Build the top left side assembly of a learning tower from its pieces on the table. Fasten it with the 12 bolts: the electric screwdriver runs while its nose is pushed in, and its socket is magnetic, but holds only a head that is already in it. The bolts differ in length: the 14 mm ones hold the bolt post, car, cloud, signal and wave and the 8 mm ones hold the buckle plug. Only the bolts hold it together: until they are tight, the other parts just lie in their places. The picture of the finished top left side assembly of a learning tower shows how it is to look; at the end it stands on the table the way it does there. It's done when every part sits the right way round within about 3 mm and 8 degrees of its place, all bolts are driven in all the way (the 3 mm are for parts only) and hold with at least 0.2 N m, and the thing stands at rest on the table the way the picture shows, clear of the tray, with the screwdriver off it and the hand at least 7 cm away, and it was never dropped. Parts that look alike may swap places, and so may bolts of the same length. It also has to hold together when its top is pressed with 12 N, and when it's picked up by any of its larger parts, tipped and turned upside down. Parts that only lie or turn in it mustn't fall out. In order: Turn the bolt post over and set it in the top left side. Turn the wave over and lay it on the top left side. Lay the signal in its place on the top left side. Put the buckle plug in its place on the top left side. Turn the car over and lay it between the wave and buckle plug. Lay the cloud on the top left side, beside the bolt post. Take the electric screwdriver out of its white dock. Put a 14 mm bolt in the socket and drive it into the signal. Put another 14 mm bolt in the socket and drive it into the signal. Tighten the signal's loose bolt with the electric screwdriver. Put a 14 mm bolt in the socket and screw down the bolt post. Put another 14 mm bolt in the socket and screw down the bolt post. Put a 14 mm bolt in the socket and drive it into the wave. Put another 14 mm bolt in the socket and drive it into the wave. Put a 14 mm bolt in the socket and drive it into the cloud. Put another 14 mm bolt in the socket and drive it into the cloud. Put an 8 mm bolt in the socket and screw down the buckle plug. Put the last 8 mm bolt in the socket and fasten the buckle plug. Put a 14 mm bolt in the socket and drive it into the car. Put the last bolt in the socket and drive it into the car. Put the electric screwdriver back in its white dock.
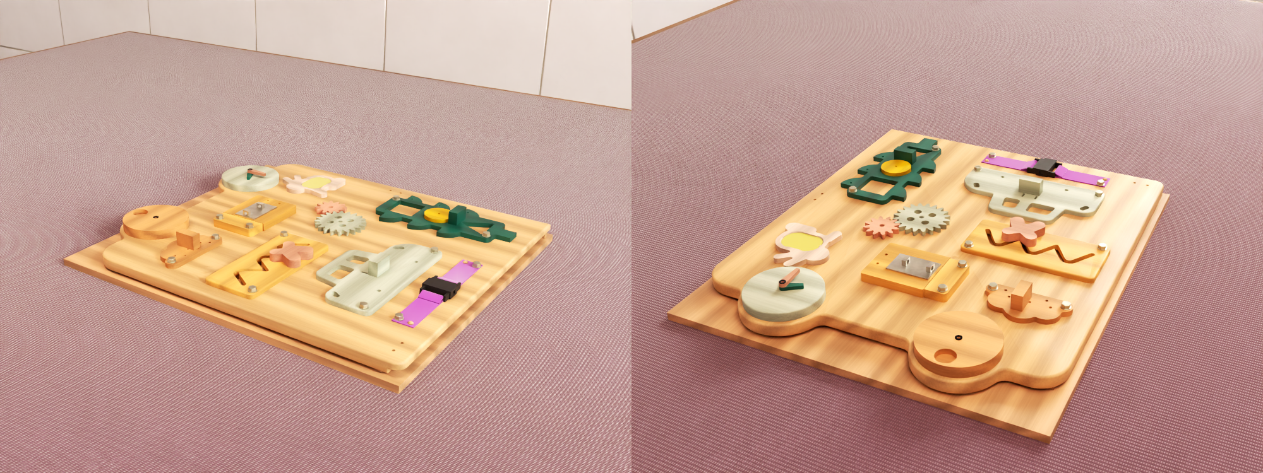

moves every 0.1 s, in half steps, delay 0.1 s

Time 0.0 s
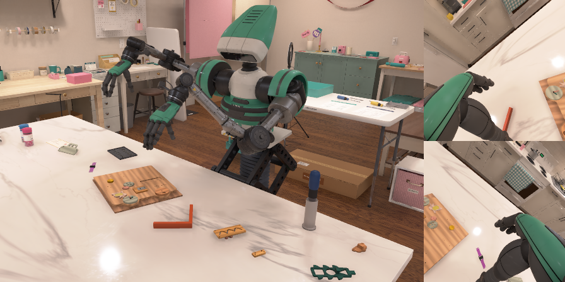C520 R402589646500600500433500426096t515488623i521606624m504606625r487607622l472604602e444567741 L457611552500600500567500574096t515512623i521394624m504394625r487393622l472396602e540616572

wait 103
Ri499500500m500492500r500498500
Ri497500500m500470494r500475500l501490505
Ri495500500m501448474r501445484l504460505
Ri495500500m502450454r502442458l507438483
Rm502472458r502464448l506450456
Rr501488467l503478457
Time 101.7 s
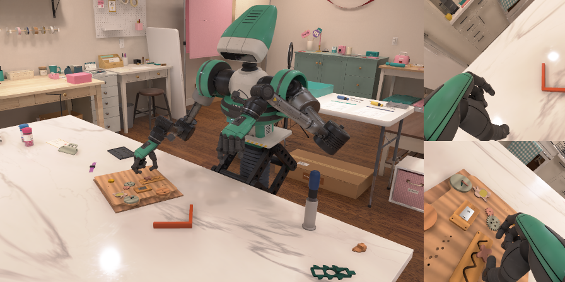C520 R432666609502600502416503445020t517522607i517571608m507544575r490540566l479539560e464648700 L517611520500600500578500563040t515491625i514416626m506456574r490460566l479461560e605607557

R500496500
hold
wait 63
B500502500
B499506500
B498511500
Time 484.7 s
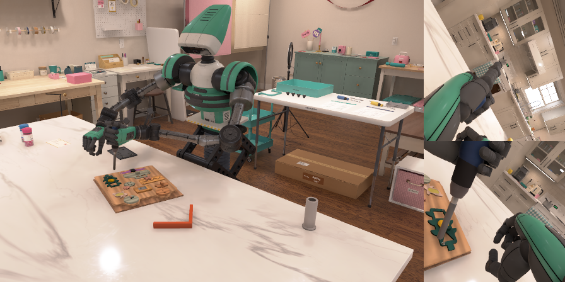C520 R375656625491594467474465410003t517534606i518560608m506543574r490540566l478539559e390620747 L390618612404476513516486598000t566405579i521461576m505462575r489467570l472458573e521633623

L580496467537500535500e565518506
L583492470541502538500e566514507
L583490474541504538500e567510509
L581488480541506538500e565504510
L577486484537508535500l500500498
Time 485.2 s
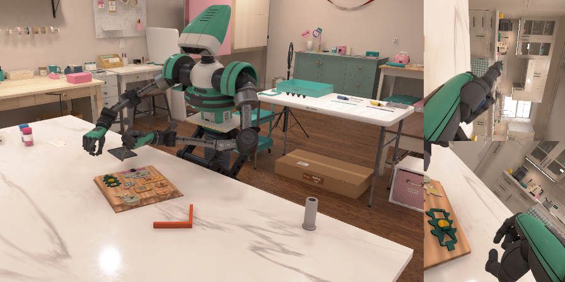C520 R375656625491594467474465410003t517534606i518560608m506543574r490540566l478539559e390621748 L413616604418443499527459587000t566405579i521461576m505462575r489467570l472458573e539636625

L571486489533510531500r500498494e558494505
L560486495528508524500
L547488499522508518500
L530490501514506511500
Li501500494
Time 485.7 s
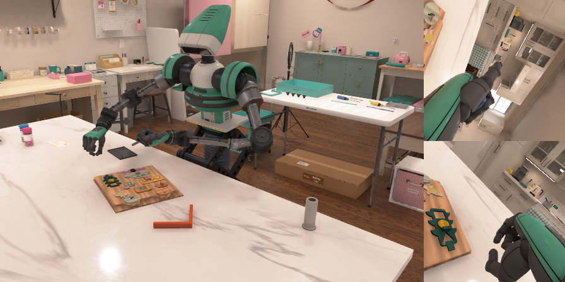C520 R375656625491594467474465410003t517534606i518560608m506543574r490540566l478539559e390621748 L430613602432428488544446572000t566405579i521461576m505463575r489467570l472458573e554635627

L502496499501500502500
L500500500501500502500
hold
hold
hold
R501500506500496500500
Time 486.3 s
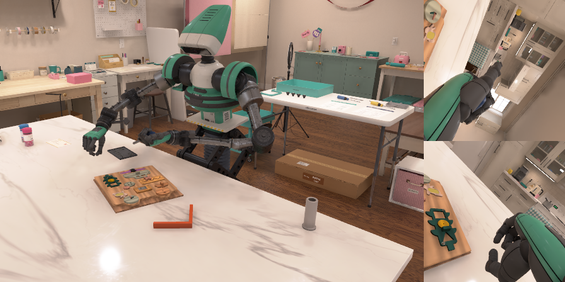C520 R375656625491594467474465410003t517534606i518560608m506543574r490540566l478539559e390621747 L431612602433427487545446571000t566405579i522461575m505463575r489467570l472458573e555635627

R500502518503488501500
R501506538505478502500
R502514566508464503500
R501518587509452505500
R499518597511446504500 L499496503
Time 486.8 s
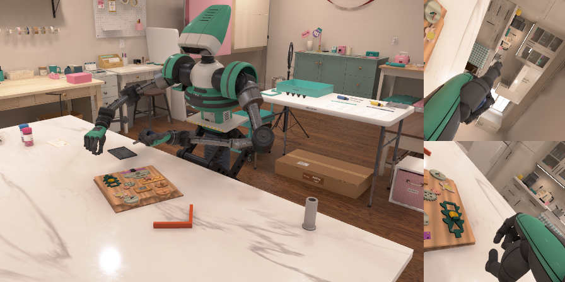C520 R375659633495595469489469406003t517534606i518560608m506543574r490540566l478539559e387615755 L431612602433427487545446571000t566405579i522461575m505463575r489467570l472458573e555635627

R500518598513444503500
R501518600513442503500 L500498500
R501520600513442503500
R502520599511442504500
R502522599513442505500
